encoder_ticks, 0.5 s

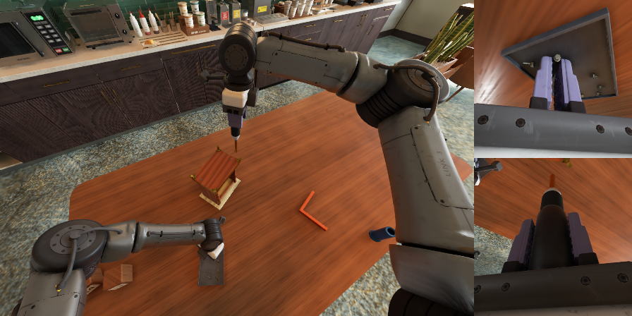R joints 108 39 -93 92 105 -97 7, 549 -201 455, 1 1 -100, 73 -69 0, 34. L joints 79 6 -130 101 80 -65 -142, 341 35 20, -12 23 -97, -88 -47 0, 8. Torso joints 381. Base. Head -27 54. Camera 225 -33 761, 52 -27 -81, -45 -89 0
3281,2491,991,3099,3240,942,2132,34,2952,2112,572,3193,2954,1313,435,8,381,0,0,2048,1741,2662

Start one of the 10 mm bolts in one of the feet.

3281,2490,992,3098,3241,941,2132,0,2951,2112,572,3193,2954,1313,435,3,381,0,0,2048,1740,2661
